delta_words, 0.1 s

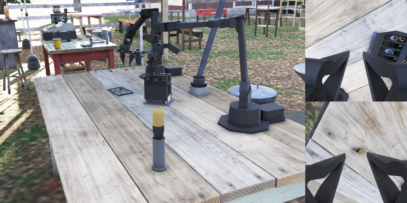R -204 474 2345, -12 99 -9, 95 9 -31, 42. L -7 334 1443, -12 99 5, 13 -4 99, 26. Camera 525, -1 31 95, 100 2 0

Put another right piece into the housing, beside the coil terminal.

R right 2 down 8 tipnear 4 cw 16 close 1 L right 1 up 1 near 45 tipaway 1 ccw 4 tipleft 2 open 6
